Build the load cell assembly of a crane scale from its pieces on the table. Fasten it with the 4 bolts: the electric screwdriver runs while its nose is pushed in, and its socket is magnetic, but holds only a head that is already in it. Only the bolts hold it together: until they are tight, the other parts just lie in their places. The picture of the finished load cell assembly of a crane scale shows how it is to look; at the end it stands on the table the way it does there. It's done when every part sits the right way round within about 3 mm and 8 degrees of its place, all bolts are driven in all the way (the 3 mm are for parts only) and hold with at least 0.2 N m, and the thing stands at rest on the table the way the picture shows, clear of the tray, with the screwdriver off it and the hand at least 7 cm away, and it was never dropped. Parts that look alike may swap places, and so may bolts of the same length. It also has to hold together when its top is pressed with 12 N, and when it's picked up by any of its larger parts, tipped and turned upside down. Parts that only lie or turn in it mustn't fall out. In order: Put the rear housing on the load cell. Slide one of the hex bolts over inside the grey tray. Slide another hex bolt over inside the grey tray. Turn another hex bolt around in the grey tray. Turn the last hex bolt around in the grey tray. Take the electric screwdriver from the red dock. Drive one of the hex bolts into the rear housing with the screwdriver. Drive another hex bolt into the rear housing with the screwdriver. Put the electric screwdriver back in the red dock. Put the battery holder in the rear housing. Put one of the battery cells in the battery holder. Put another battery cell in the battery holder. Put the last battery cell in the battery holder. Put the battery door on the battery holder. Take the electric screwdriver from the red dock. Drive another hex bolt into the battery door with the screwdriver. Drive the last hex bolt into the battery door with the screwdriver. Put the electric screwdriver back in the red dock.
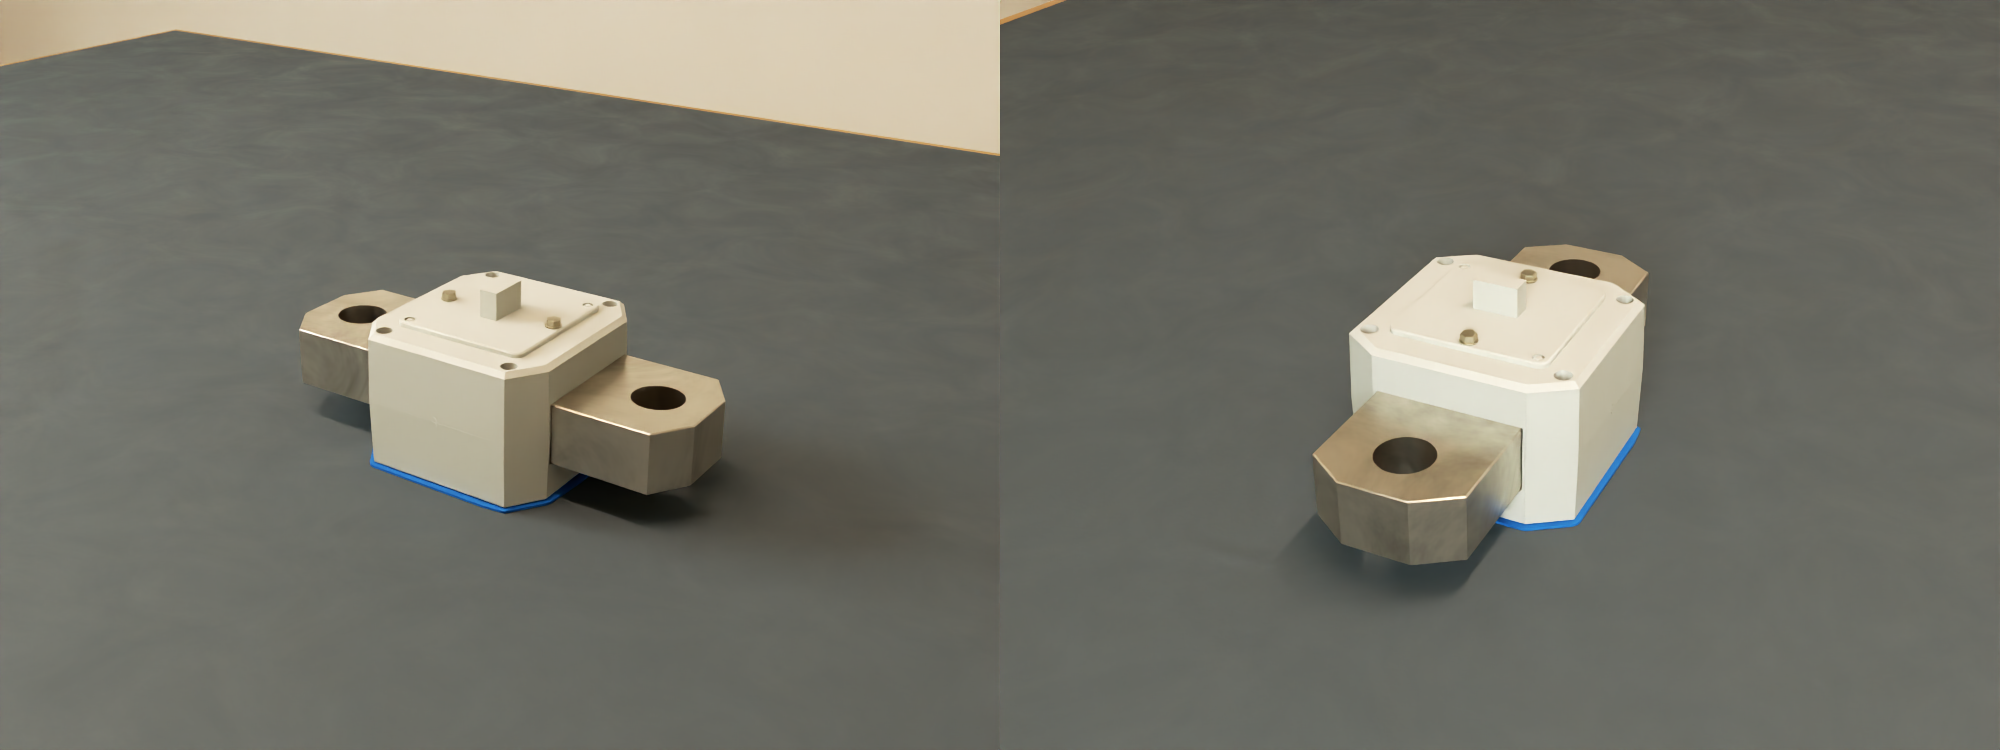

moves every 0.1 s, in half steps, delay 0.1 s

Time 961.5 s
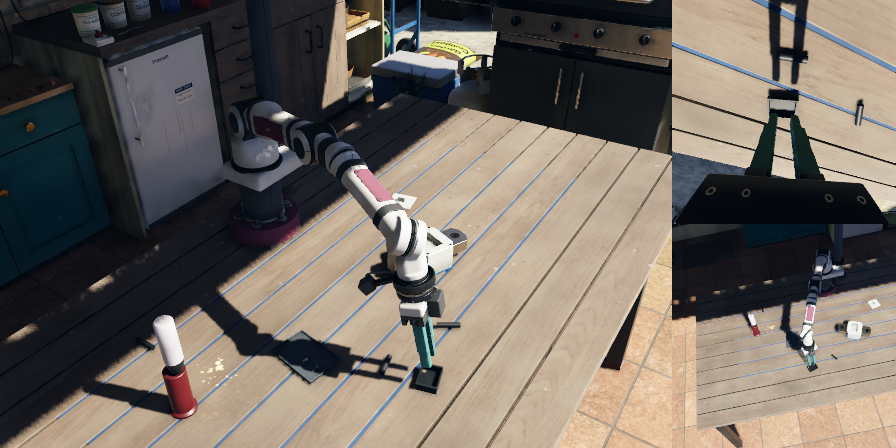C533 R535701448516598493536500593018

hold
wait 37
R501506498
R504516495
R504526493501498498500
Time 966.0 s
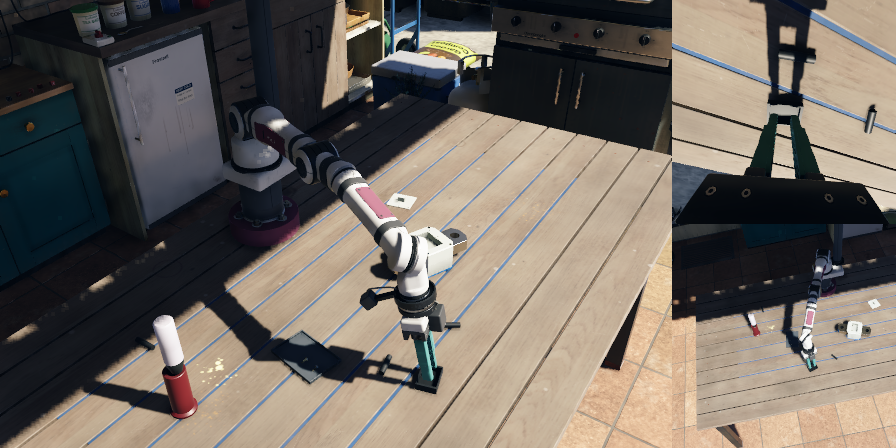C533 R535709446517598494535500594018

R501518496
R503510499
hold
hold
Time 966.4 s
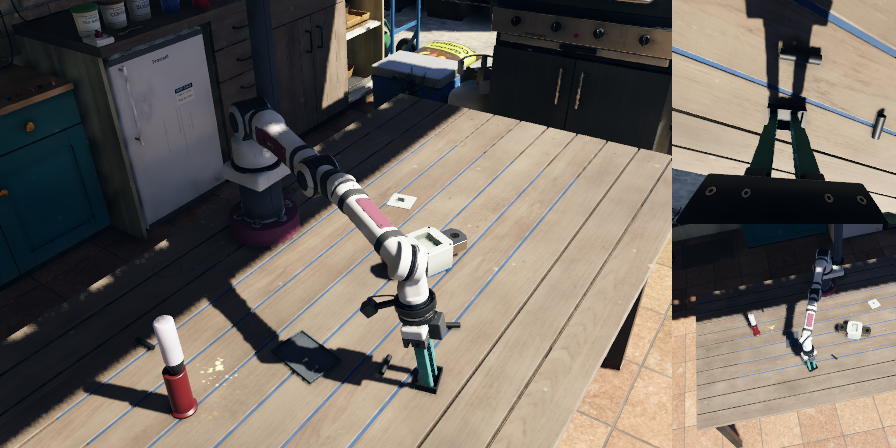C533 R536712446517598494535500594018

hold
hold
R500500500500500500516
hold
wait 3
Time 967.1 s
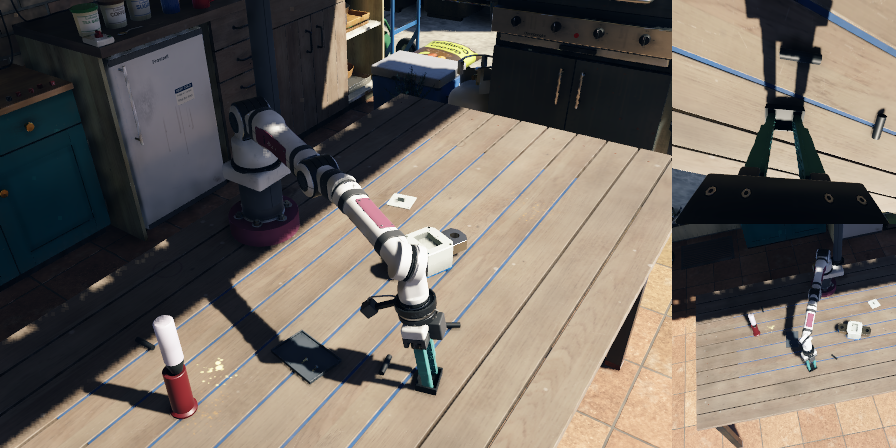C533 R536712446517598494535500594026

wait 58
R501492498
R504480499500498500500
R511470512500496500500
R518466529499492502500
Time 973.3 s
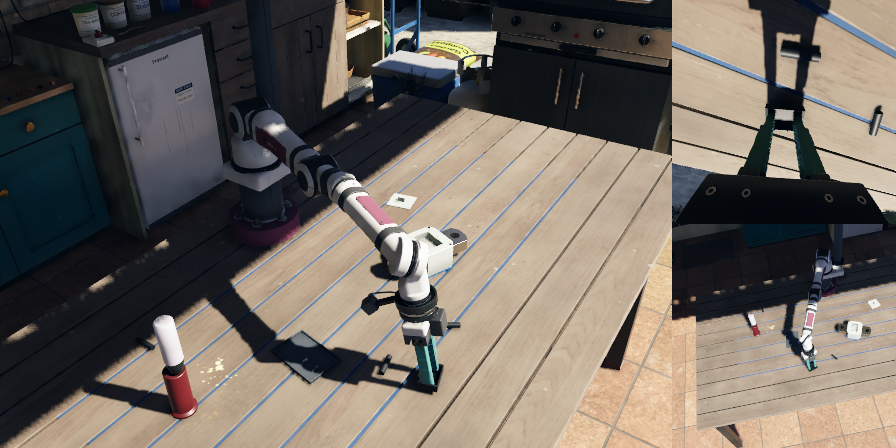C533 R537708447517598494534500594026

R520460540499490502500
R522452554499486502500
R525444565499482504500
R524442573500480506500
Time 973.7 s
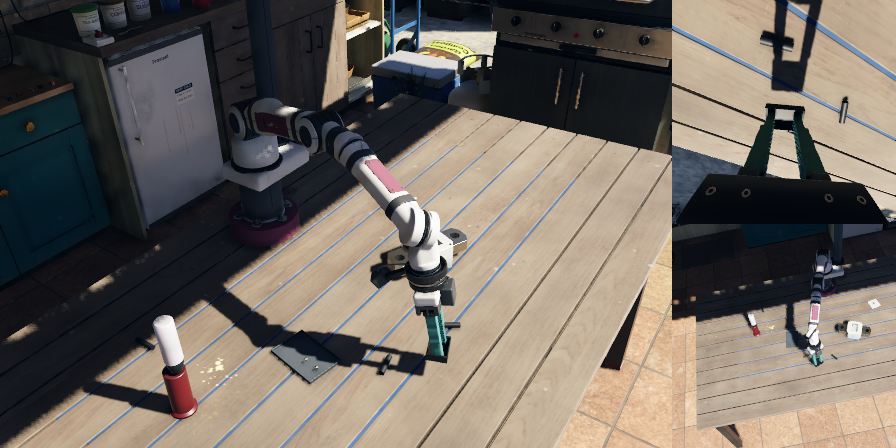C533 R542698458516599494524502597026

R524444580500478506500
R523452583498476506500
R520458587501476504500
R519464589501476504500
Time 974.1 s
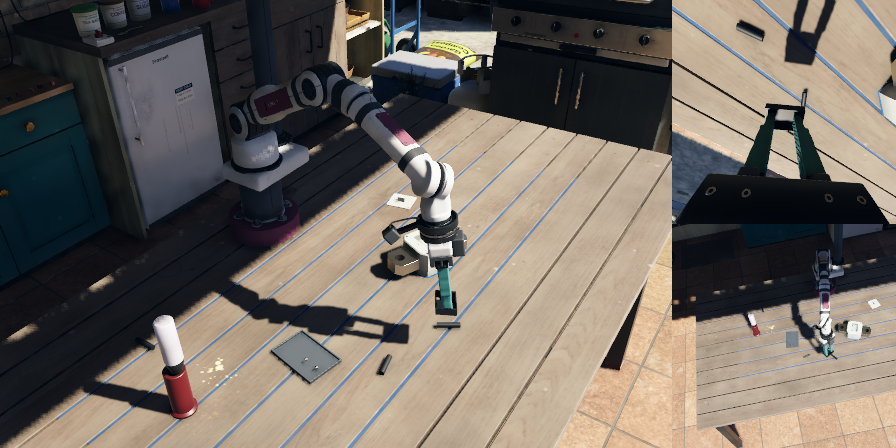C533 R547687476514599495507504600026

R517468588498474506500
R514474591498472506500
R510482596498472506500
R505492599498472506500
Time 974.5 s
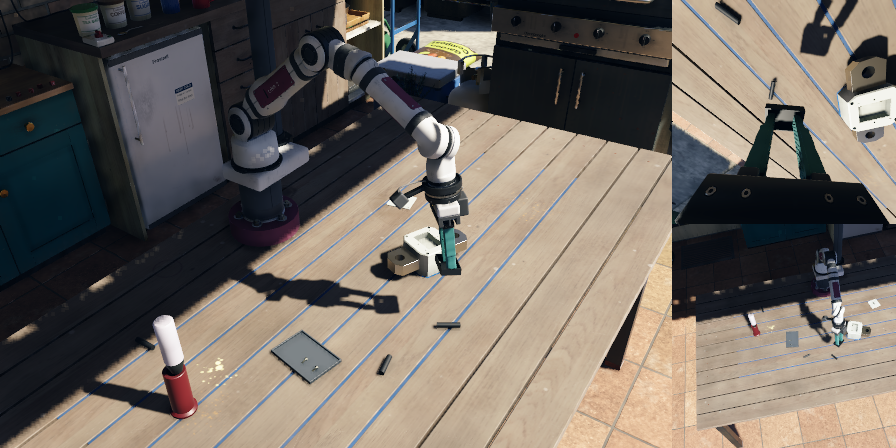C533 R550681496511599494487508599026

R501500597498472506500
R498510596498472506500
R494520595498470506500
R491526590496470505500
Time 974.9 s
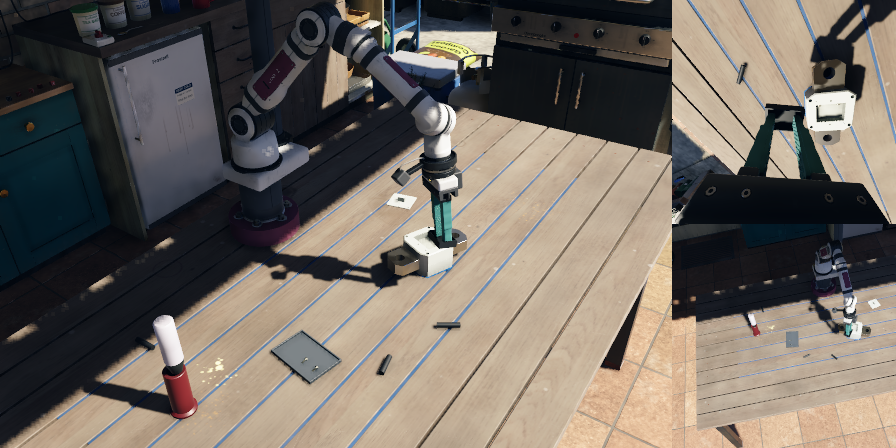C533 R549683517509599493466510594026

R488530582497472503500
R487534565499478504500
R489538545499484504500
R494532525
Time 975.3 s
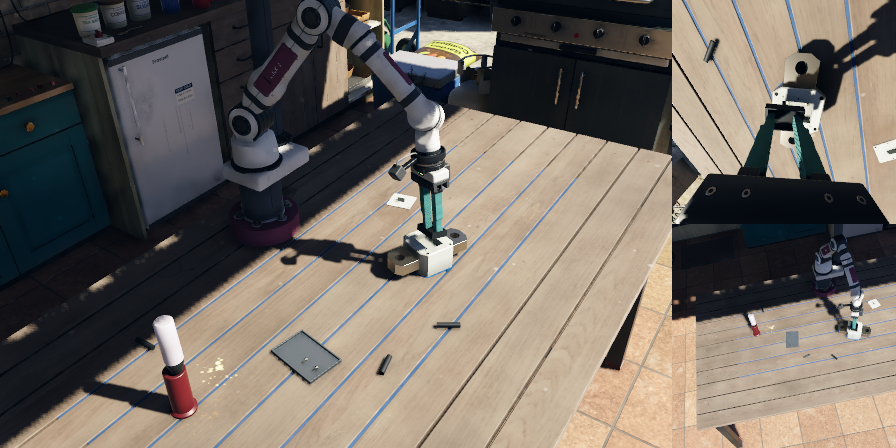C533 R546691531508599491451512586026

R496524511502496501500
R499514504
hold
hold
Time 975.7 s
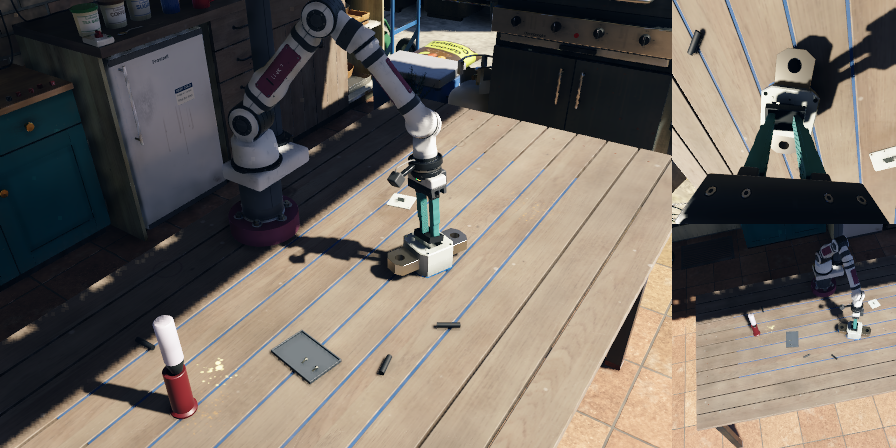C533 R546694532508599492449511585026

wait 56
R501500498
R501502498
R500506500
R499508502502500501500
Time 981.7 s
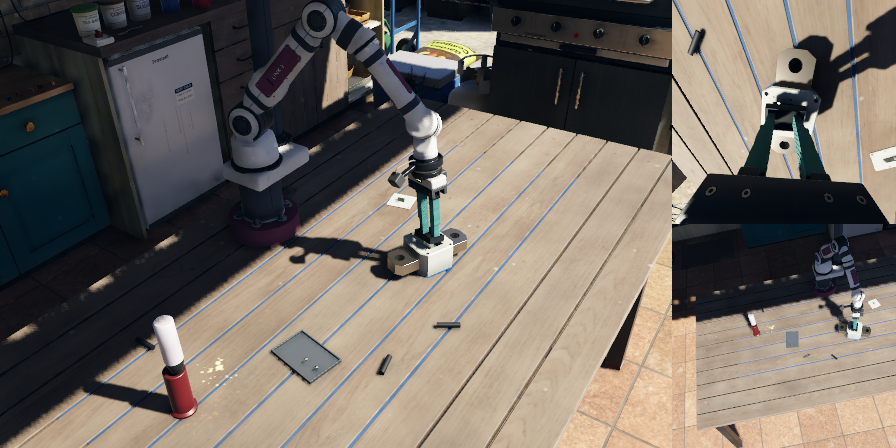C533 R546694532508599492449511585026

R499508502
R500506500
R499504504
R498502506
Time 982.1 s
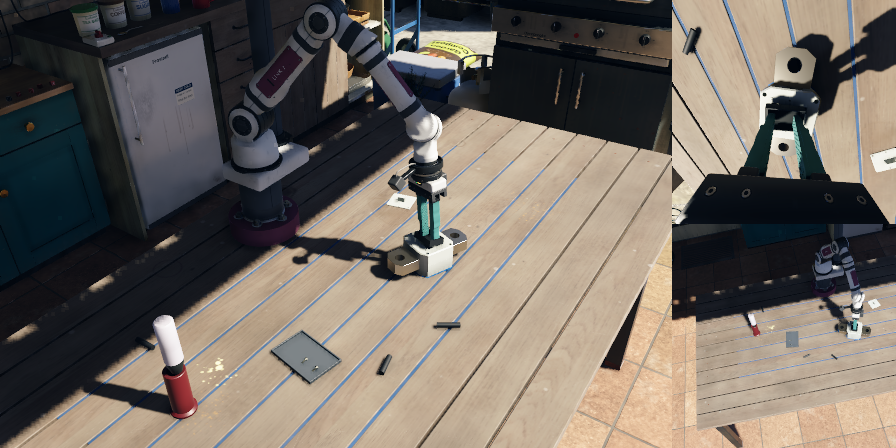C533 R546696532507599493449510585026

R499500504502500501500
R500500500504502501500
R500502500507502504500
R500504500509502505500
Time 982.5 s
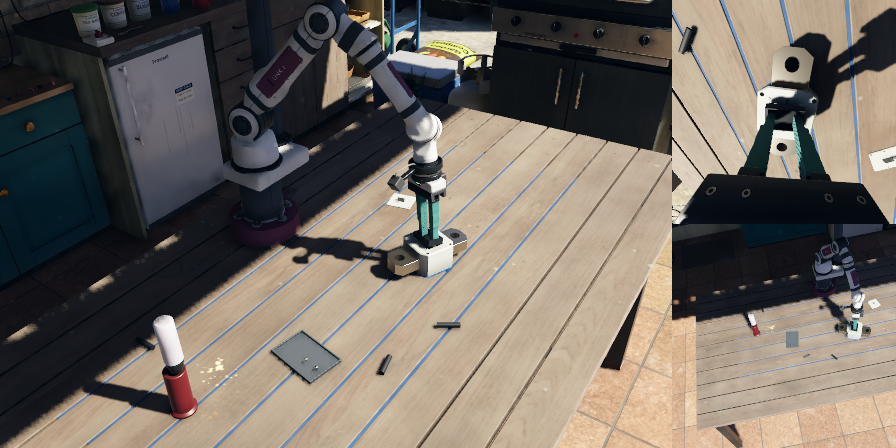C533 R546696533506600495450508586026

R500504500509502505500
R500504500509500505500
R503504499
R503506499
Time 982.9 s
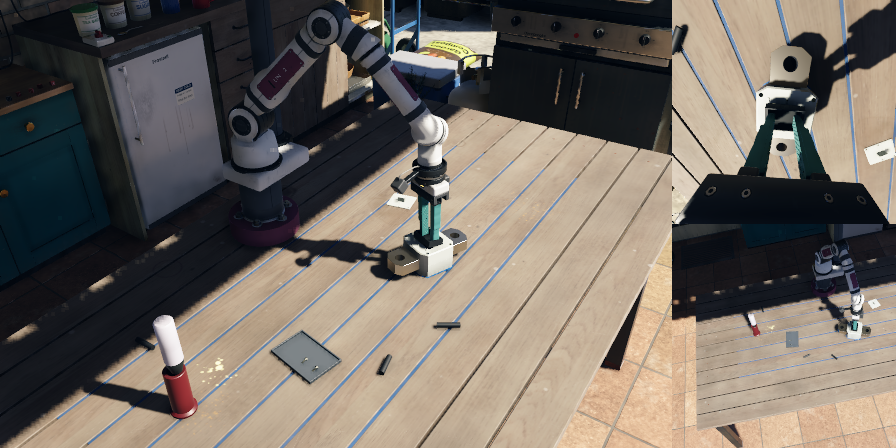C533 R546696533503600501450500587026

R504506499
R504506501
R504504501503500499500
R502504501504500495500
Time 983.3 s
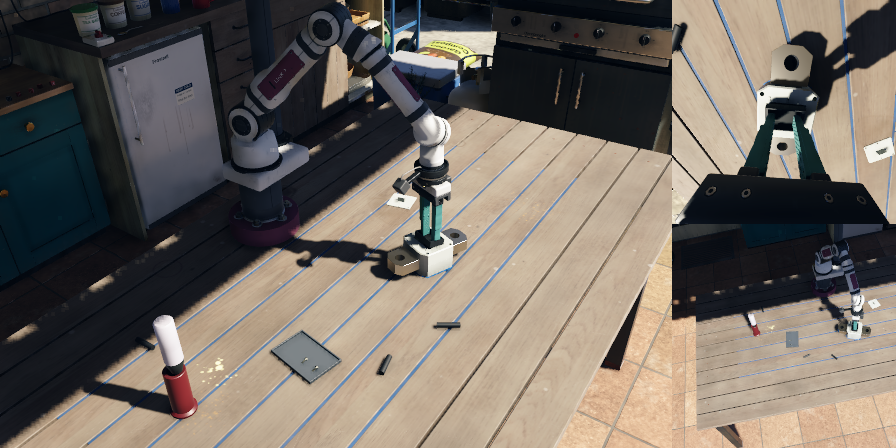C533 R546696533503600501450500587026

R500506500504500493500
R499506502505500491500
R500506500506500489500
R502508501508500490500
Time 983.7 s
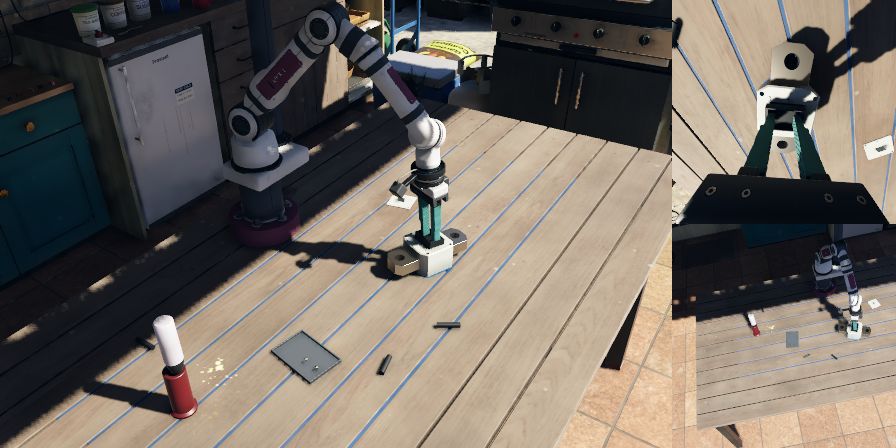C533 R546696533510599505450501587026

R500508500507500492500
R501510498504500493500
R501514498
R500518500
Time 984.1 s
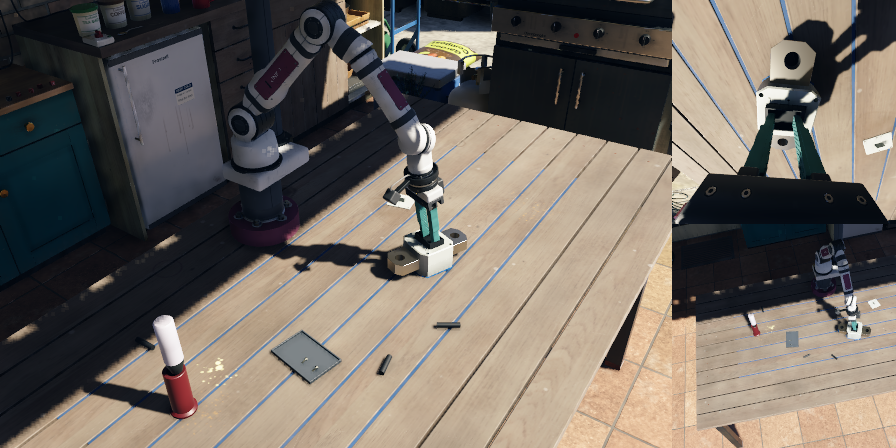C533 R546697533517598509450501587026

R500500500500500500500
hold
hold
hold
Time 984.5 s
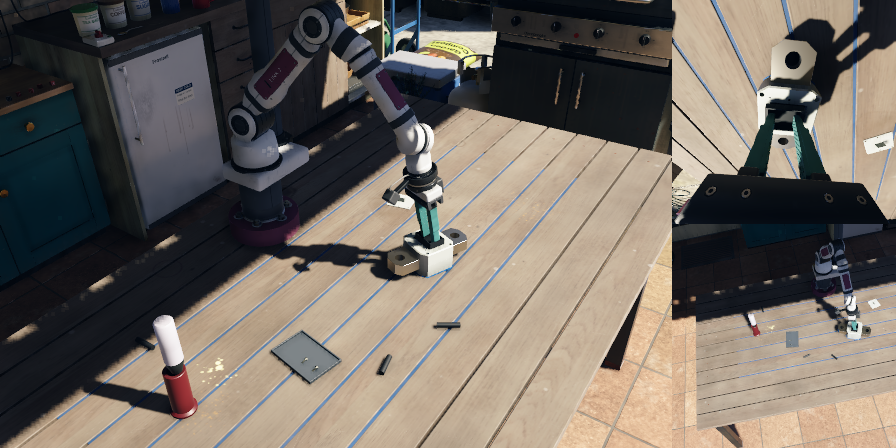C533 R546697533517598508450501587026

hold
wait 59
R498494499499500502500
R498488499497500503500
R499488502489500507500
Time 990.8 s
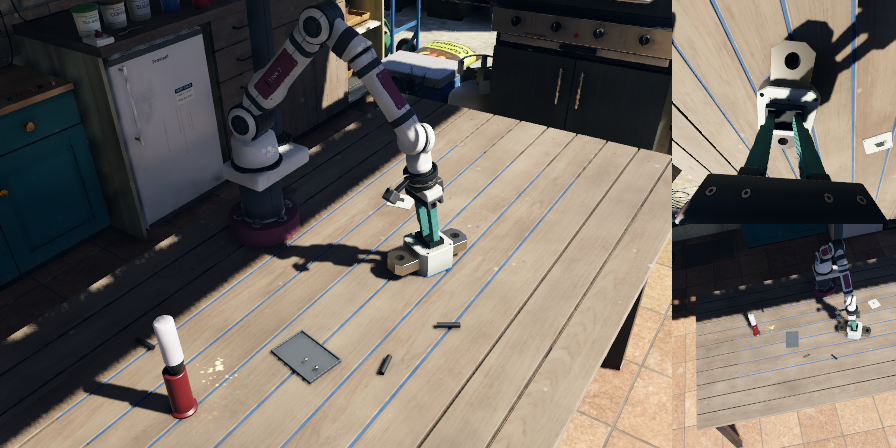C533 R546695533515599508450501587026

R497490501484500510500
R497494503484498510500
R497494503486498510500
R498496499489500507500
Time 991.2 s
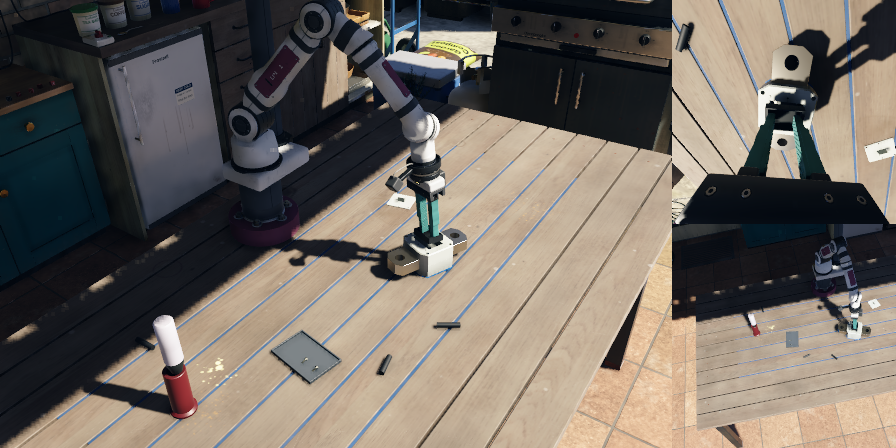C533 R546694533508600496449507586026

R499496497492500504500
hold
hold
hold
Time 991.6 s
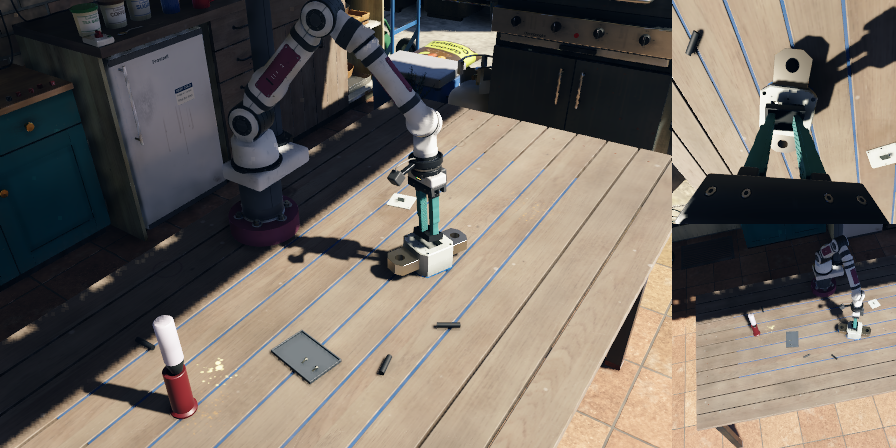C533 R545693533507600493449509586026

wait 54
R500502500
R502506501498500499500
R501508503
R501510503
R500510500
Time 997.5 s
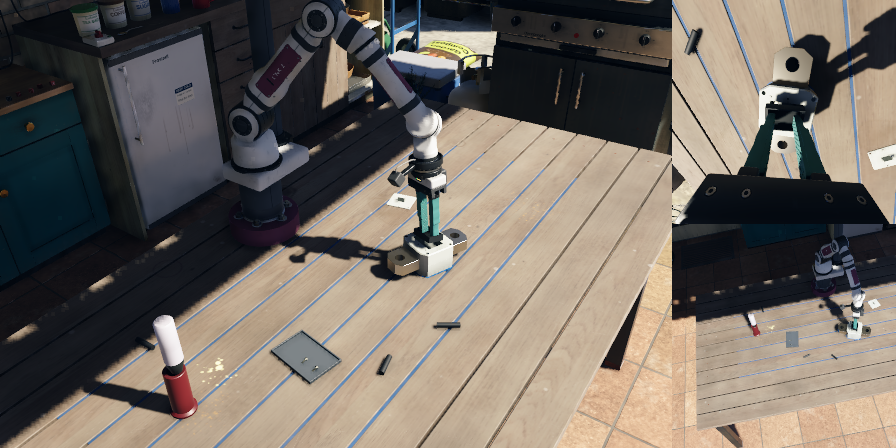C533 R546695533507599492449510586026

R500508500
R499504502
R498502506
hold
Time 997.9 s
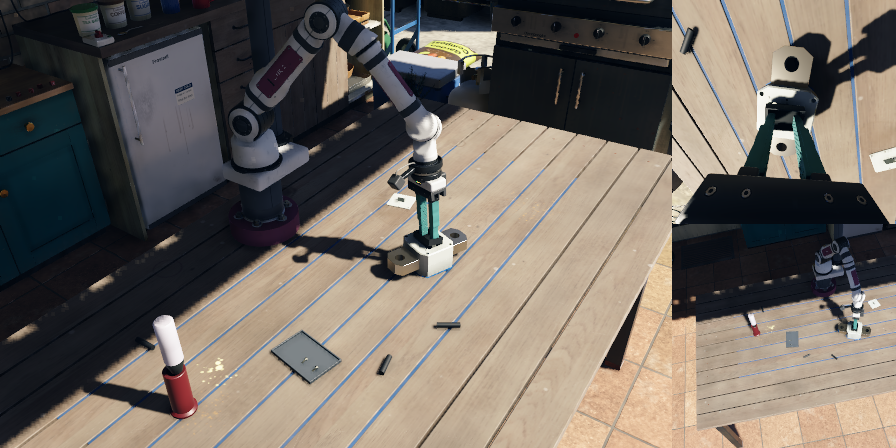C533 R546696534507599492449510586026

R497502503504500501500
R497502501508500503500
R497504501509502505500
R497504501510502508500
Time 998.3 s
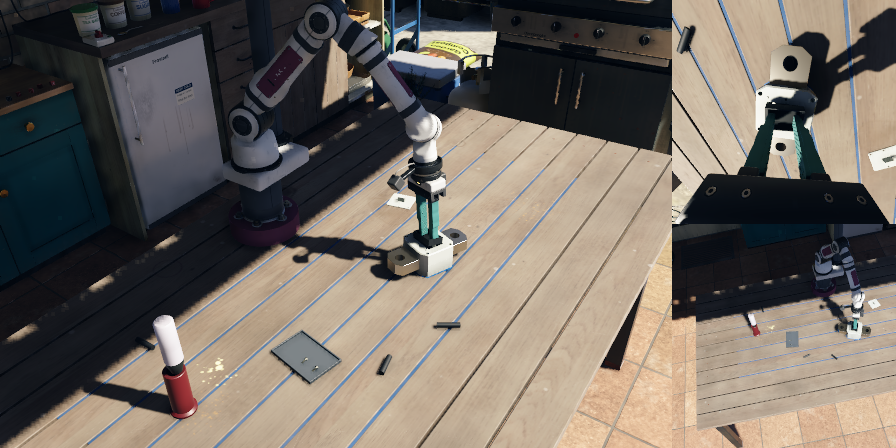C533 R545696534506600495450507586026

R497504501511502506500
R499502502507500504500
R503502503
R503502503
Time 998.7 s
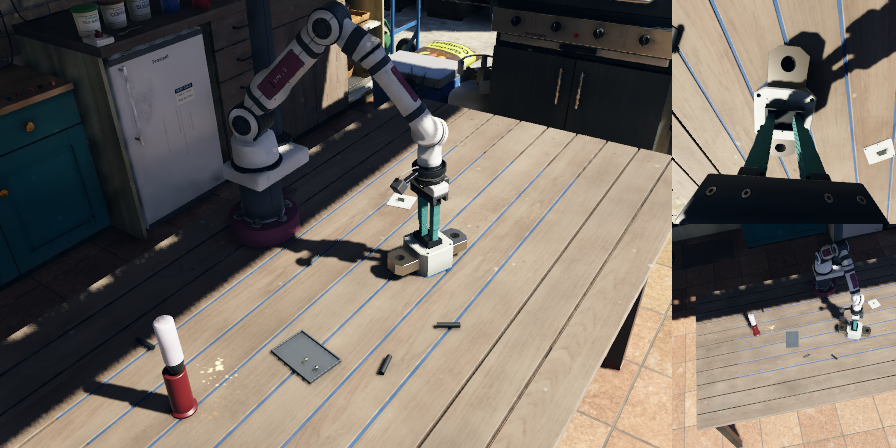C533 R546697534502600501450501587026

R501500503
R501500503503500499500
R501500503504500495500
R501502503505500491500
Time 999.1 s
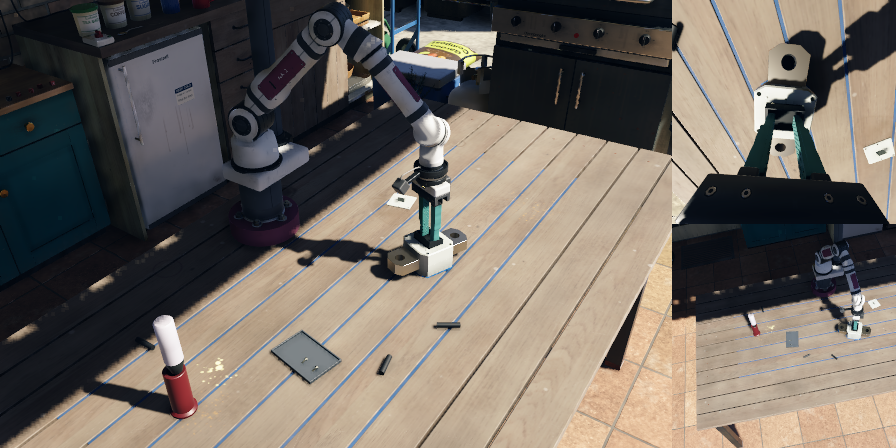C533 R546697534503600501450500587026

R501502503506500489500
R502502501508500490500
R502502501508498490500
R502504501505498491500
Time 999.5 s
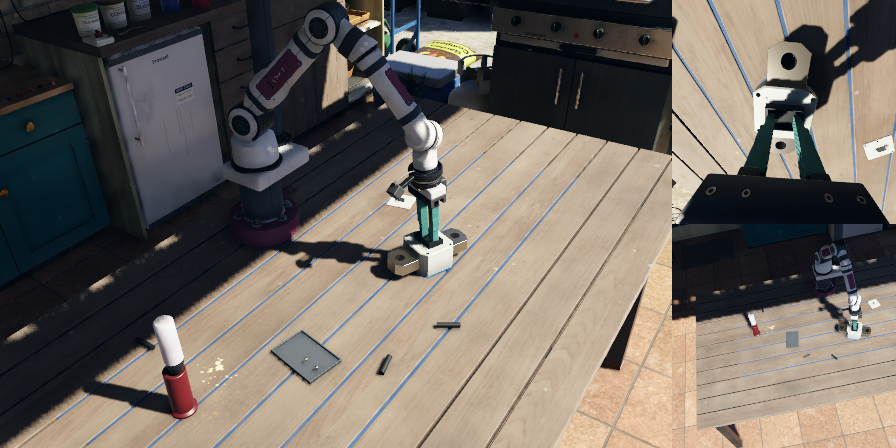C533 R546697534511599506451500587026

R502504501505500491500
R500506500
R498508499
R498508499
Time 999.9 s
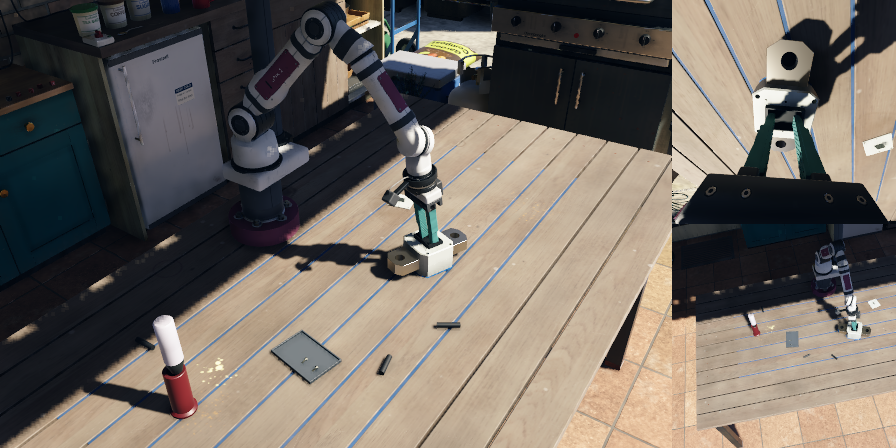C533 R546698534515598509450500587026

R500506500
R500506500
R500506500
R500504500
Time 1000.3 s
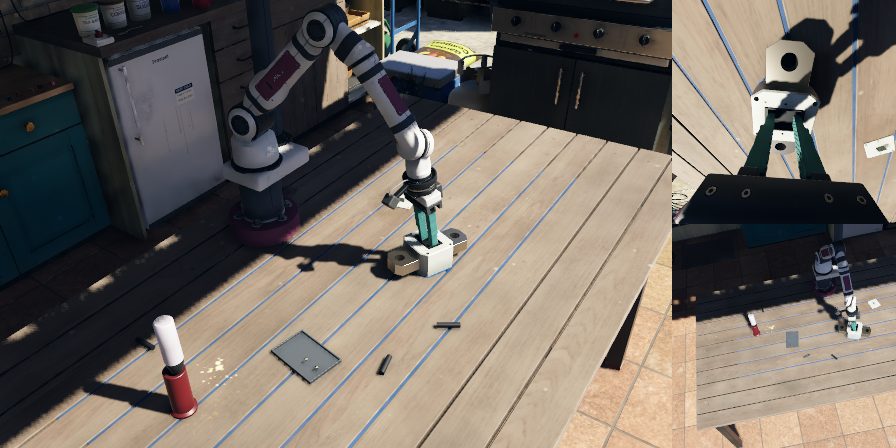C533 R546700534515598509450500587026

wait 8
R500504500
R502506501
R501506503
hold
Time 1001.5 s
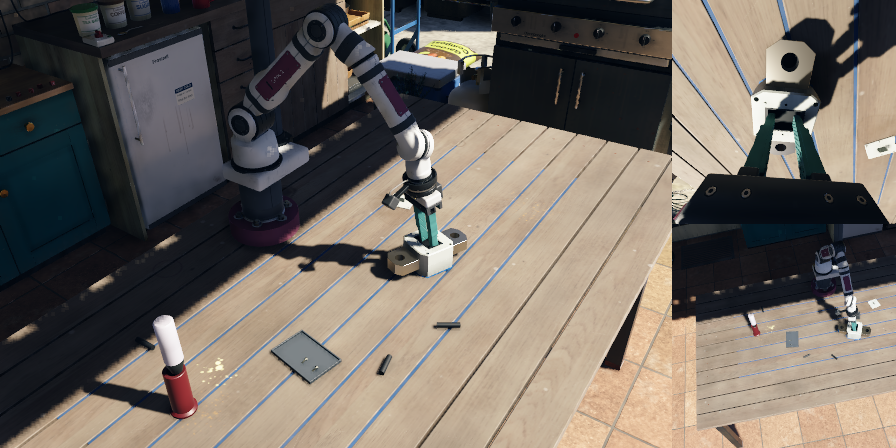C533 R546700534516598509450500587026

R497506503
R496506501
hold
R496506499500500500500
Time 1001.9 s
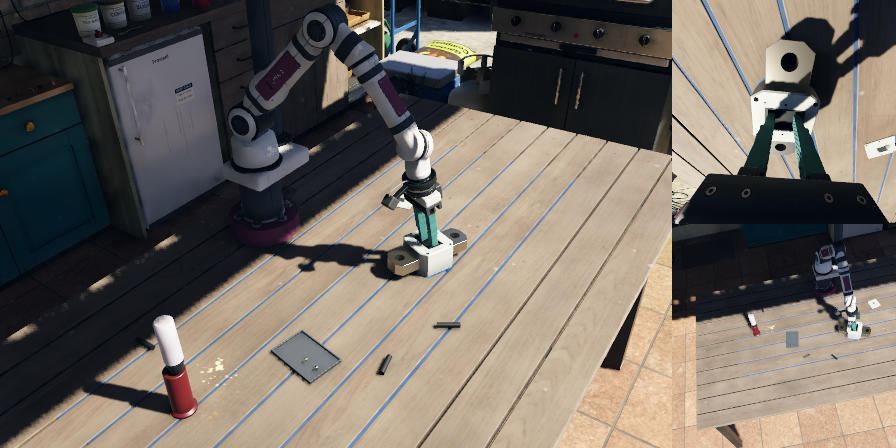C533 R546700534516598509450500587026

hold
R499506497
R501506498
R502504501
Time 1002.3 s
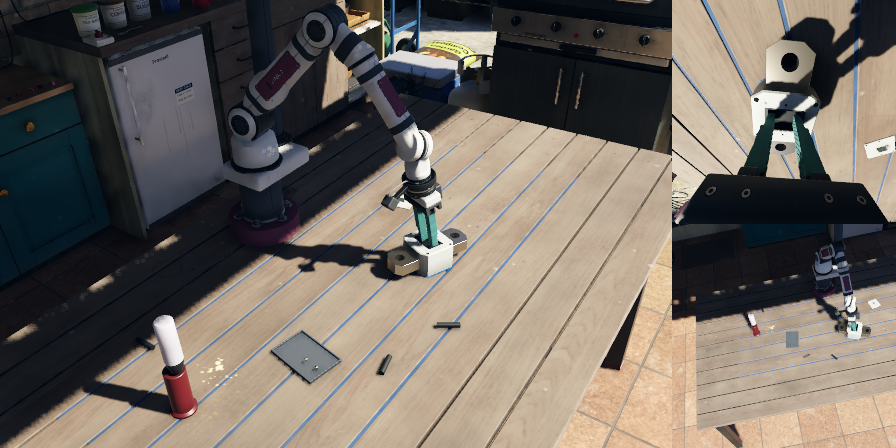C533 R546700534516598509450500587026

hold
R501504503
hold
R499506502
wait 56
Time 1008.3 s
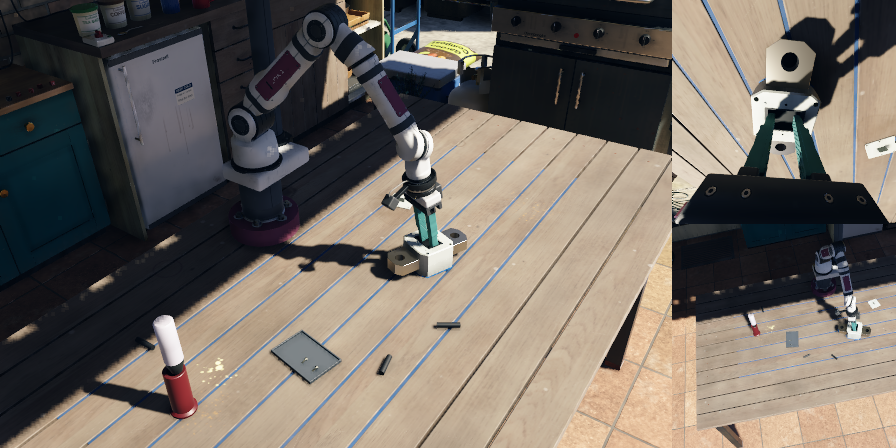C533 R546700534516598509450500587026

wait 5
R499506502500500500490
R499504502500500500490
R499502502500500500490
R498498499
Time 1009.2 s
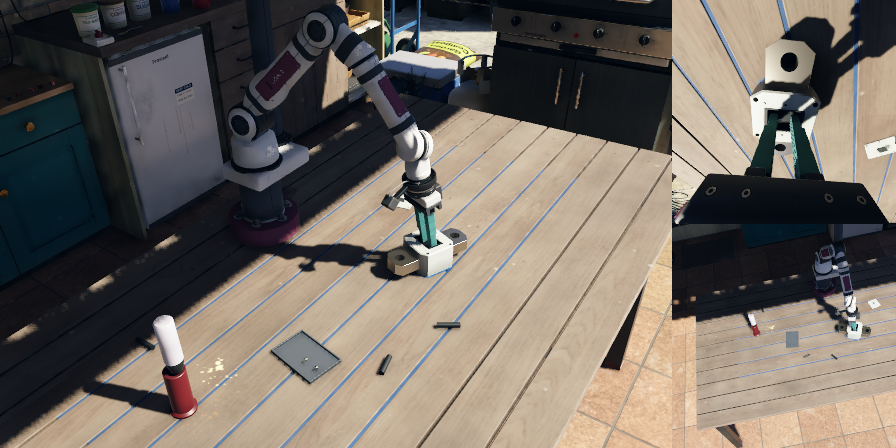C533 R546700534516598509450500587016

R498496499500500500503
hold
hold
hold
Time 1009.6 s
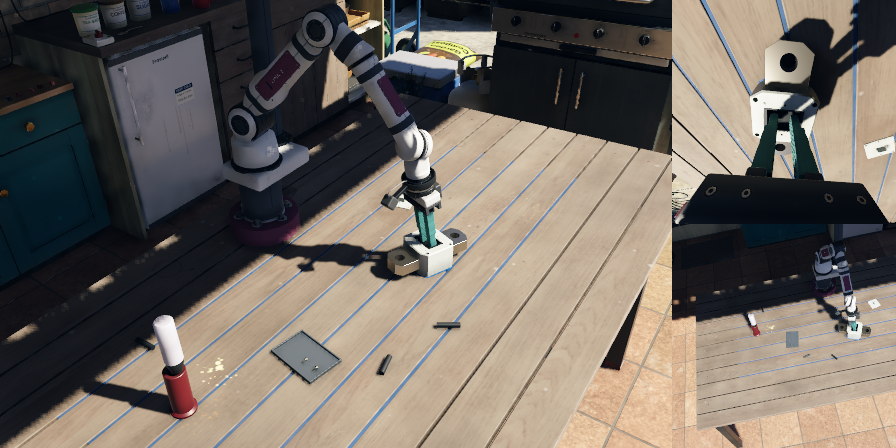C533 R546700534516598509450500587019

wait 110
R498490499
R497476497500500500508
R496464475500506494500
R495460452502512486520
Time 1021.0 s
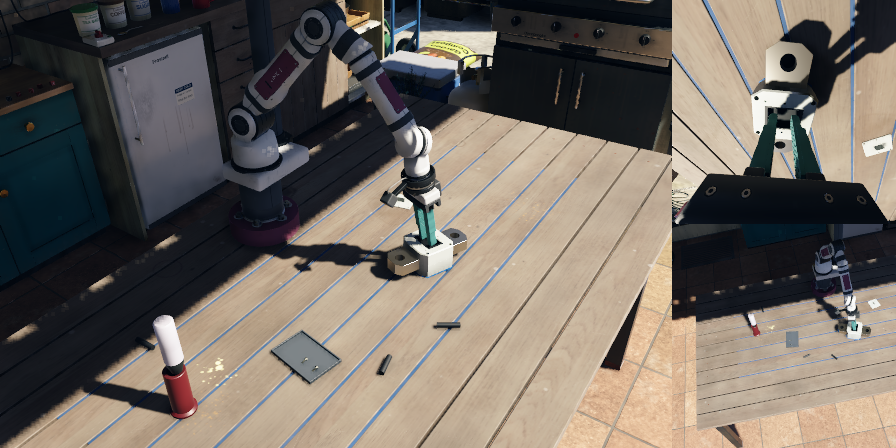C533 R545696533517598509451501587019

R494466435505516478500
R494478424506520477516
R492490422504522476500
R492496422504522476514
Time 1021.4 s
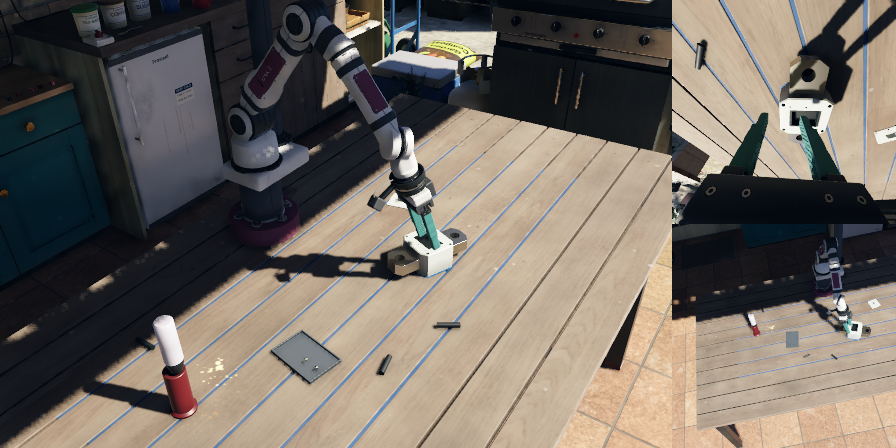C533 R544690518533594509463504593050

R490502421504520476500
R490510421504520474500
R488518420504522474500
R487524418504522476500
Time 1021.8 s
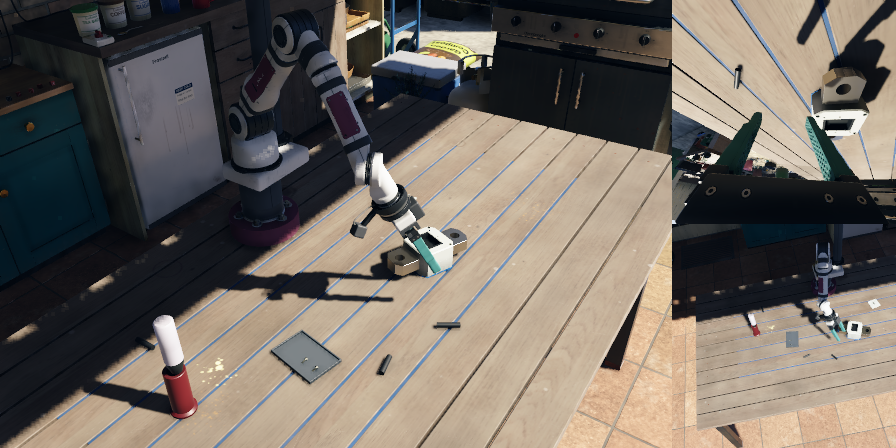C533 R542691501552585507479505598064

R490530417504522476500
R490536417504522476500
R487540418502522475500
R486542422502522475500
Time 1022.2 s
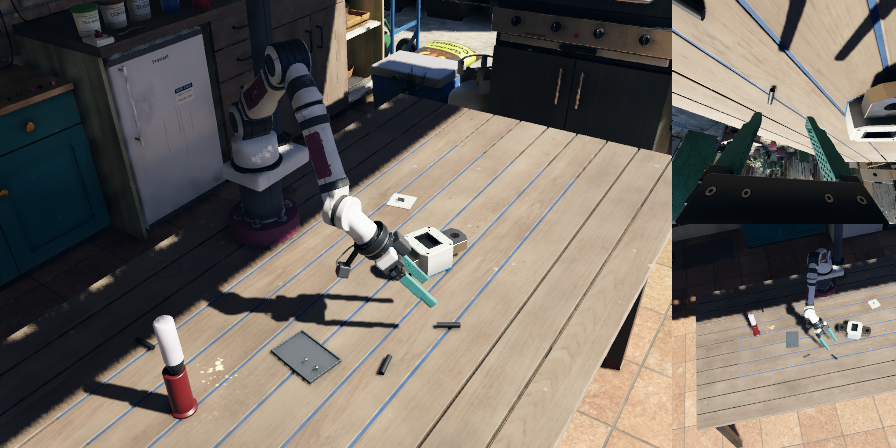C533 R539698483567575501495503600064

R490542436502518480500
R493540451502514486500
R494528468501510490500
R496516482500506494500
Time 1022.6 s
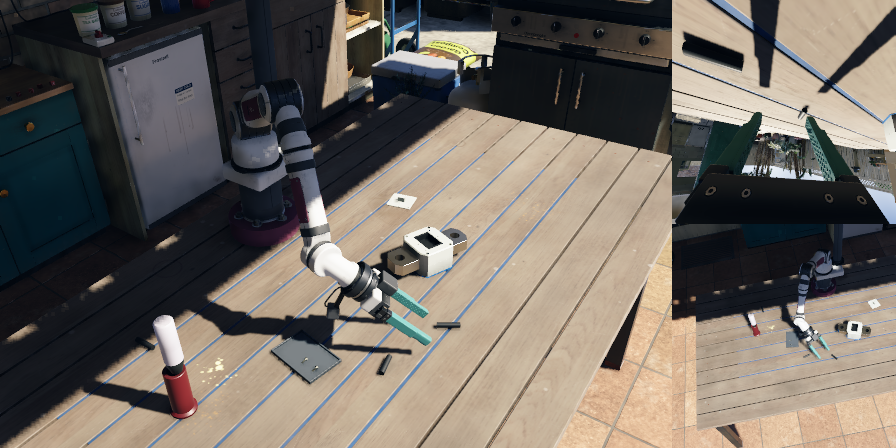C533 R537707470576565494507500600064

R501508492
R501504498500502500500
hold
hold
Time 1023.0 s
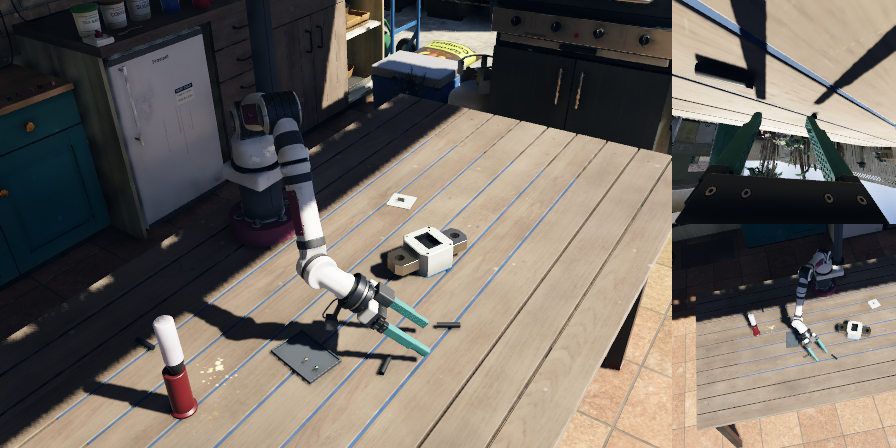C533 R536708468577563493509500600064

hold
hold
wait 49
R502498501500502500500
R509496503504508499500
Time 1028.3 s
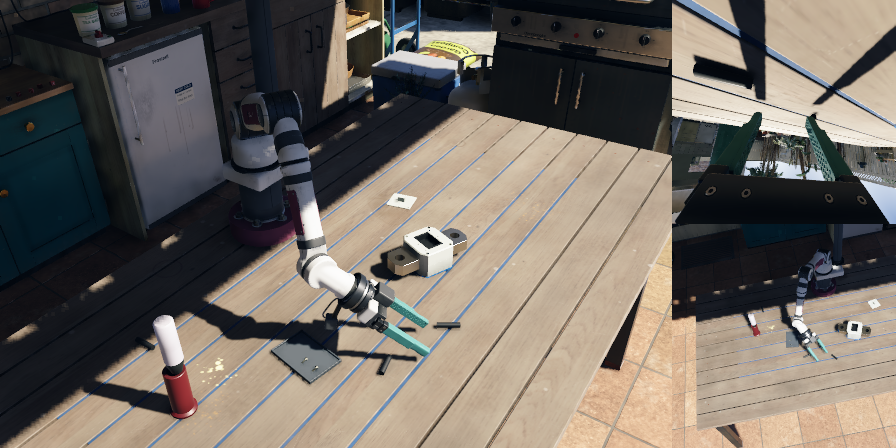C533 R537708468577563492510500599064

R522494505511516497500
R540488507521528492500
R554480509528538490500
R561480512531544489500
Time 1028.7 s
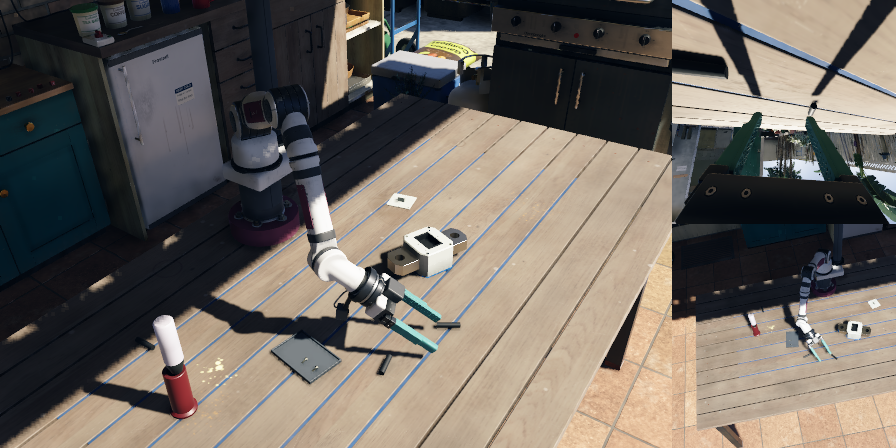C533 R545705470577562486529485594064

R564484511531548489500
R563490513533548488500
R561496514533548488500
R559502511533548490500
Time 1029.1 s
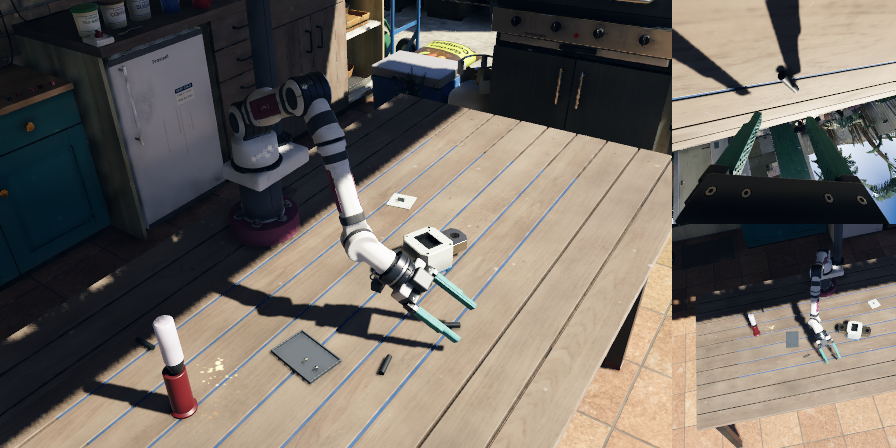C533 R559703473575561473558460571064

R557504513531544489500
R547504509527538490500
R536504506520530492500
R523502506512520496500
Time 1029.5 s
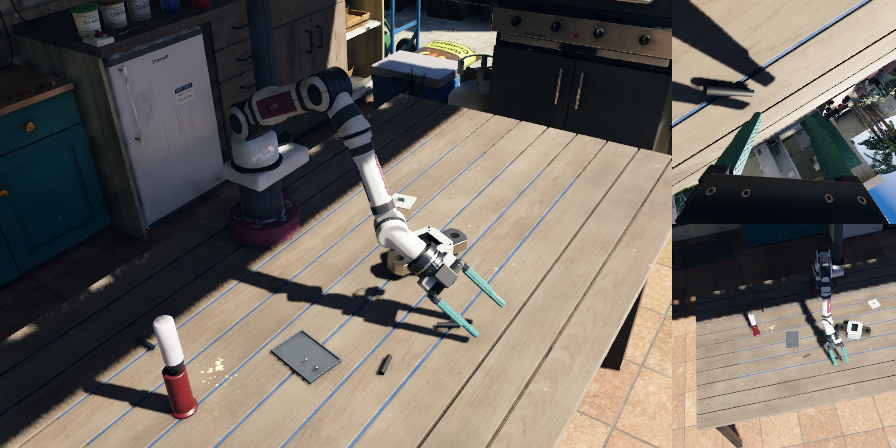C533 R569704475570562464571444542064

R515500505507512498500
hold
R502500501
R500500500501500498500
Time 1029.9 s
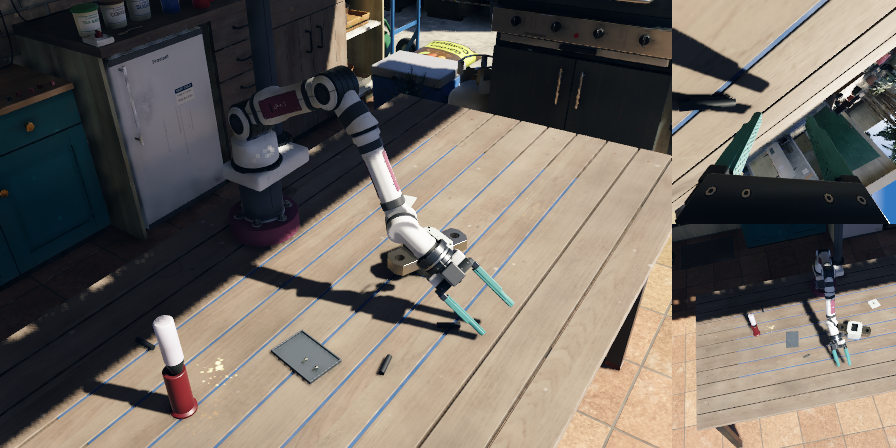C533 R571704475568563463573442536064

hold
hold
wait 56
R492498497499496504500
R481494494497492508500
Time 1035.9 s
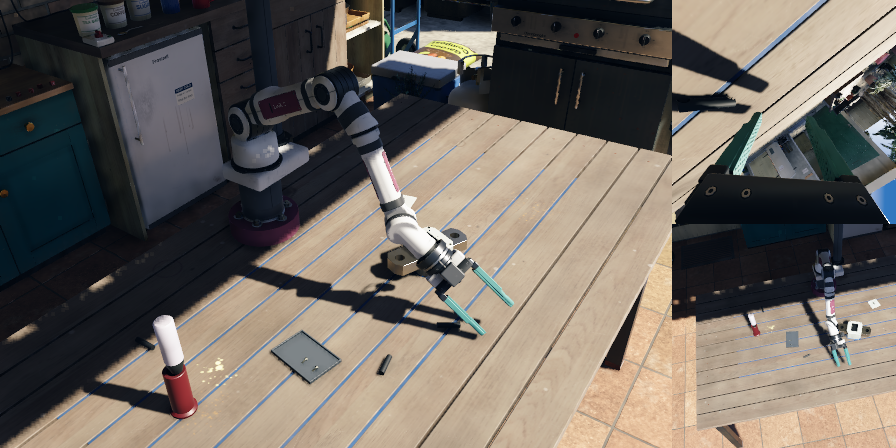C533 R571704475569563463573442536064

R466486489496486511500
R453482484494480517500
R445484482491476520500
R441488482491476520500
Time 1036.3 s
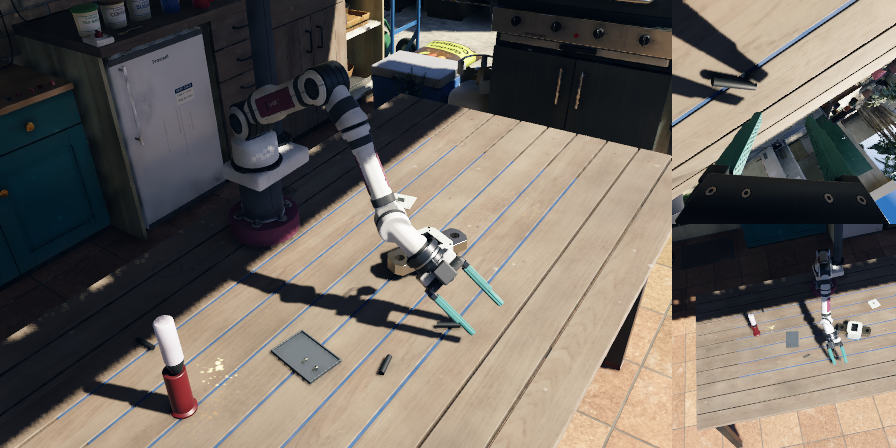C533 R562701473566568469573451547064

R441492482492474523500
R439494482492474523496
R437500479492474523500
R437502479492474523500
